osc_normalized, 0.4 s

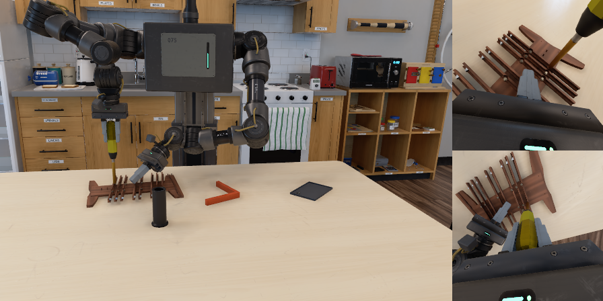R 423 -230 184, 0 0 -100, 10 -99 0, 29. L 430 -158 41, 58 -58 -57, -71 -70 0, 0. Base. Camera 1677 187 503, -96 -2 -27, -3 100 2

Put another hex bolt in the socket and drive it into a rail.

[0.000, 0.000, -0.031, 0.008, -0.002, -0.002, 1.00, 0.000, 0.000, 0.000, 0.000, 0.000, 0.000, 1.00, 0.000, 0.000, 0.000]
